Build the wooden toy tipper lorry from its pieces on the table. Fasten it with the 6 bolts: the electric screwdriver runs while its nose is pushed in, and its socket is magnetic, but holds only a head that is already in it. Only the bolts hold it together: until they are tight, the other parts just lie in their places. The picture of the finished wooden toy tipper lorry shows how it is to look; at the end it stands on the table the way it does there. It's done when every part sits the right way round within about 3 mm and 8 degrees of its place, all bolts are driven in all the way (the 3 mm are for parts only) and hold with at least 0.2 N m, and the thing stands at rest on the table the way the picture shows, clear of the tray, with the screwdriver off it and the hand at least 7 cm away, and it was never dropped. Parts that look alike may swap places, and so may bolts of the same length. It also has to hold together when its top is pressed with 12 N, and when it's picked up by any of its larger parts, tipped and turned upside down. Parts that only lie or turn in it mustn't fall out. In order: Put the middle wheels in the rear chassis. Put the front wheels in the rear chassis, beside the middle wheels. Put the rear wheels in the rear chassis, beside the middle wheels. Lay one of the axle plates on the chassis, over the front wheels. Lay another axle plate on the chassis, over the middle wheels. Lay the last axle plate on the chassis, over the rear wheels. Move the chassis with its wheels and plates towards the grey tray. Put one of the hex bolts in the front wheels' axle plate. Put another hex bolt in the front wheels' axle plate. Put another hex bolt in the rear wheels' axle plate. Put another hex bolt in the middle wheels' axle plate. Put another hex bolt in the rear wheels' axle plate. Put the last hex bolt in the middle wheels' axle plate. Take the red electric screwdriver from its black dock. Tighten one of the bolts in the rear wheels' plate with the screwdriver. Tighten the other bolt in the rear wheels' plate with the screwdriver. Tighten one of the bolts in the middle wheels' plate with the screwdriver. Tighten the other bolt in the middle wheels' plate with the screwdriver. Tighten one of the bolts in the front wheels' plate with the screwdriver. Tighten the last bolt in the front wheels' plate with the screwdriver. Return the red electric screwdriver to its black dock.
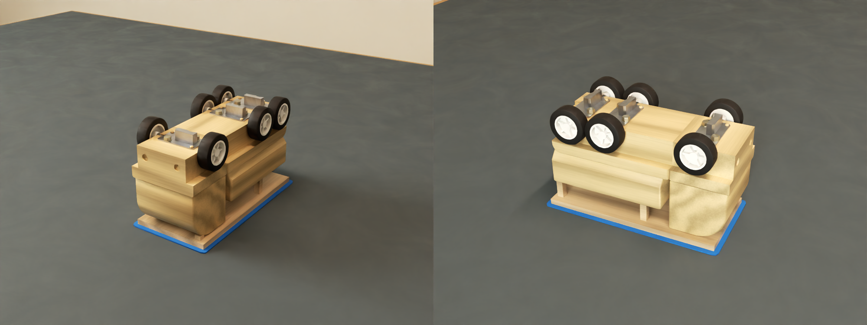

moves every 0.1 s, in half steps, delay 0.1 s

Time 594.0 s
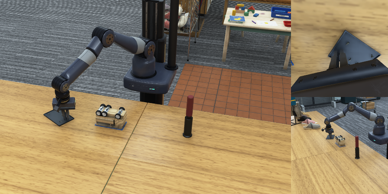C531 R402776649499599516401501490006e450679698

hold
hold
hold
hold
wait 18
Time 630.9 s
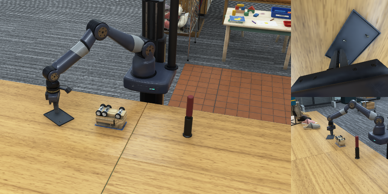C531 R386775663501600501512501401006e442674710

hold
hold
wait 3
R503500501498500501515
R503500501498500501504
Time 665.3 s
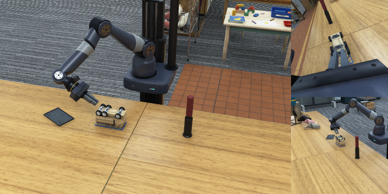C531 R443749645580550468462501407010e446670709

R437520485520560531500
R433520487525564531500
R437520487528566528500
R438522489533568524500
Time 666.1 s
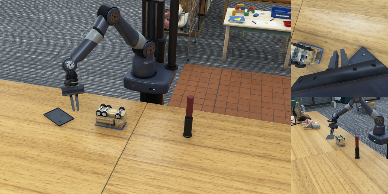C531 R416758640511589456402502478010e457655715

R447516501541568502500
R449518502541566495500
R451518501540566492500
R449520502536566488500
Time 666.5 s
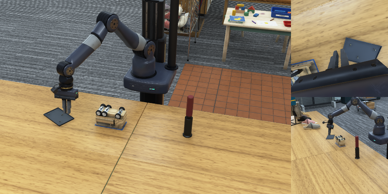C531 R405762640497599484404501529010e456662708

R451520501532564484500
R457522499525554482500
R466526500520542484500
R484526502513528489500
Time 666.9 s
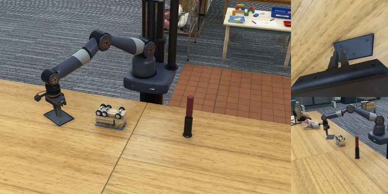C531 R395766640505600505424500565010e446684698

R496524501506514493500
R501512502
R501504502500502500500
hold
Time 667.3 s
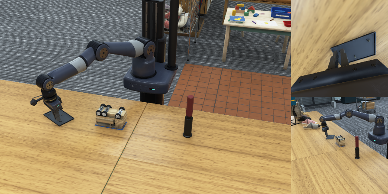C531 R393770640511599510433500574010e442697695

R503498501
hold
hold
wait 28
R501502502
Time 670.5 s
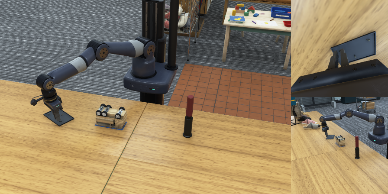C531 R393770640511599510434500575010e442697695

R504510505500502500500
R505516507500504500500
R504518505
R503518501
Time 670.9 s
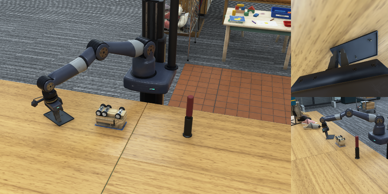C531 R394773641512599510435500576010e442696696

R503514501
R501506502
R501504502
R501504502500500500490
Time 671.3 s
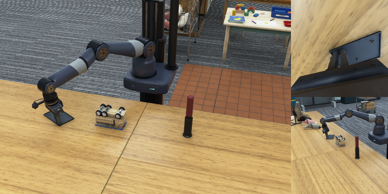C531 R394776641512599510435500576010e442697695

hold
R499504503
hold
hold
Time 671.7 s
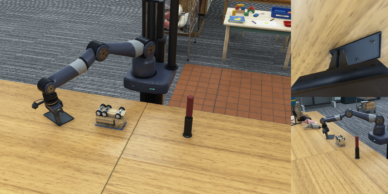C531 R394776641512599510435500576006e442698695

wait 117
R501502502
R501490502501502502500
R503474503503504503500
R515448507514512508500
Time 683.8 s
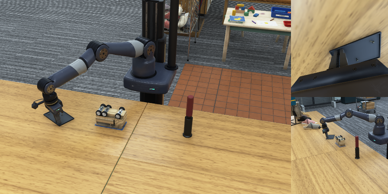C531 R393776641511599510435499576006e442697695

R531432510525522514500
R552430508531530525500
R567436507534536534500
R577446505533538543500
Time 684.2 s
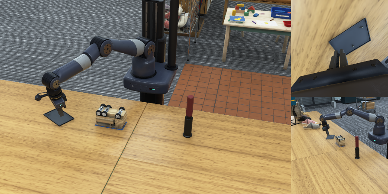C531 R400763642503597525449480584006e449689693

R582456503530536551500
R582462503523534560500
R578468503516530565500
R574474502506524566500
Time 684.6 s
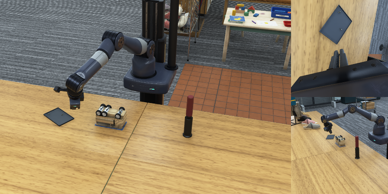C531 R417753642477585547488449585006e466678688

R575476502498518569500
R577476501490514570500
R580478498481510569500
R584478496475504565500
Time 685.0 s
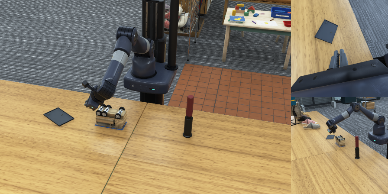C531 R434747642444564553527454585006e484672685

R585480494471498558500
R576492493471496549500
R564504493475494537500
R537518497484496521500
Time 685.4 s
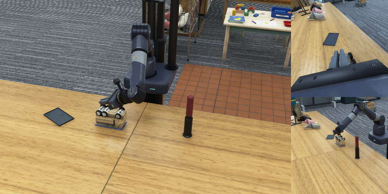C531 R452744641419543541540488591006e501669685

R513526501493498509500
R501518504497500503500
R499504503
hold
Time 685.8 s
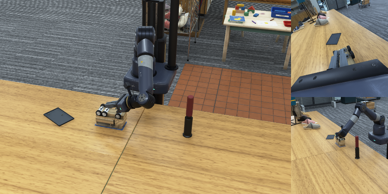C531 R457748640414537536538500592006e505671684

hold
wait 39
R499502503
R499510503
R498518501
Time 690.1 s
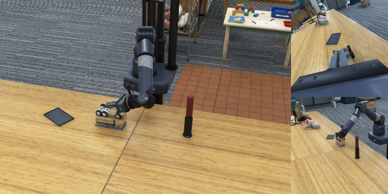C531 R457748640414537536538500592006e505671684

R499520503
R499518503
R499512503
R499506503
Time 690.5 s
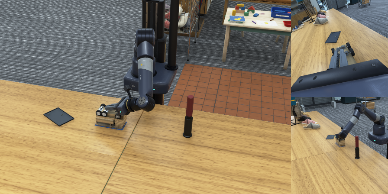C531 R457752640414537536538499592006e505674682

hold
hold
R499500503
hold
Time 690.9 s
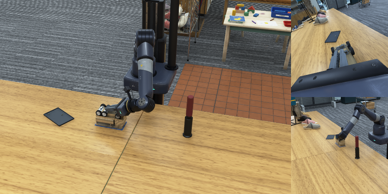C531 R457753640414537536538500592006e505674682

hold
R499502503
hold
hold
hold
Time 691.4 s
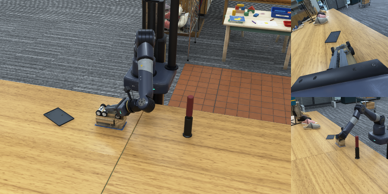C531 R457753640414536536538500592006e505675682

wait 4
R500500504
hold
R501500504
hold
R499500503
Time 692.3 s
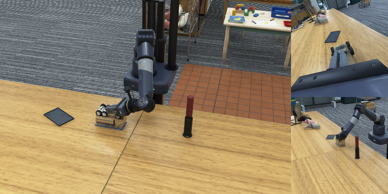C531 R457753640414537536538500592006e505674682

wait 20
R497502503
R497506503
R497506503
R499502503
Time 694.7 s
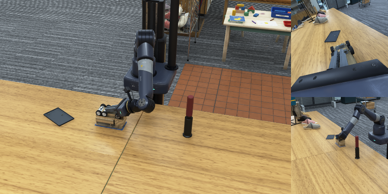C531 R457754640414537536538500592006e505675681

hold
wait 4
R498502505500500500514
R498502505500500500504
hold
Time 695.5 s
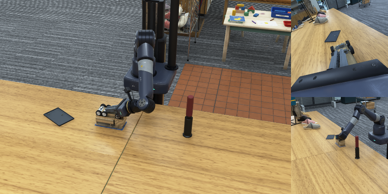C531 R457754640414536536538500592007e505675681

hold
hold
hold
hold
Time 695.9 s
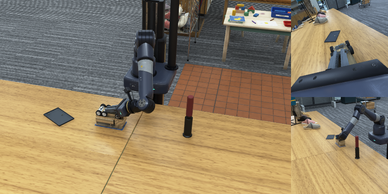C531 R457755640414536536538500592010e505675681

hold
hold
hold
hold
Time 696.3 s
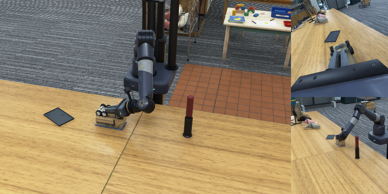C531 R457755640414536536538499592010e505675681

hold
hold
hold
hold
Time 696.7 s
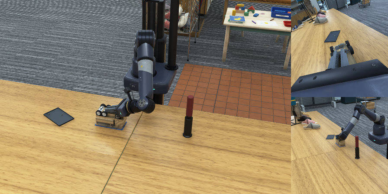C531 R457755640414536536538499592010e505675681

hold
hold
hold
hold
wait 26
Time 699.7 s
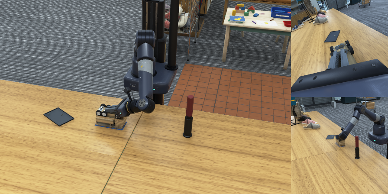C531 R457755640414536536538499592010e505675681

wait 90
R500498500
R502496499
R504494500
R504490500
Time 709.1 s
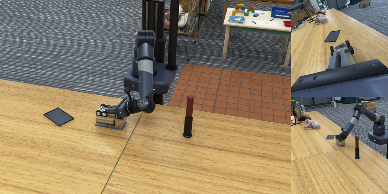C531 R457754640414536536538499592010e505675681

R503486503
R501482504
R498476505499502498500
R492472507499506496500
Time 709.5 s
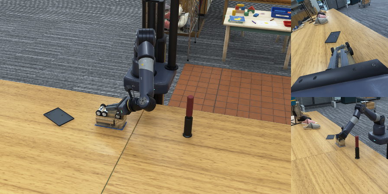C531 R458751640414537536538500592010e505674682

R473478514494516489500
R450490525489530481500
R432498534482542475500
R424502537475554469500
